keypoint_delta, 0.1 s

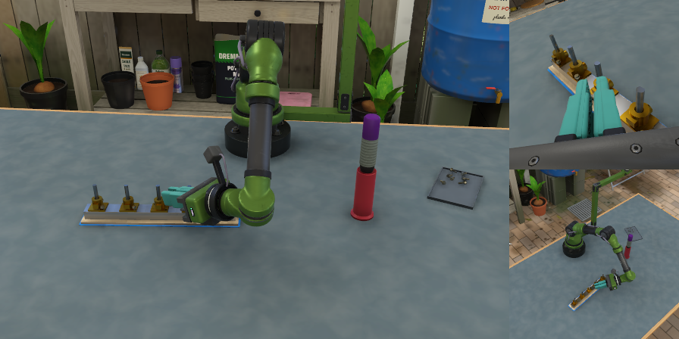R -167 592 931, -76 29 59, 61 0 79, 8. Camera 668, 0 50 87, 100 1 0

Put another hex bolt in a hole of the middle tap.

R490512510507497511498497498
